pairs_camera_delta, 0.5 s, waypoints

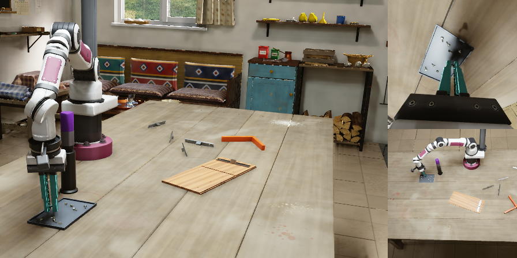R -337 182 1084, -3 93 36, -99 2 -13, 6. Camera 1242, 4 -97 -25

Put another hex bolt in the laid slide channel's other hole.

position x=-4 y=-10 z=-1 rotation rx=-8.1 ry=-15.6 rz=-26.5 grip=-6
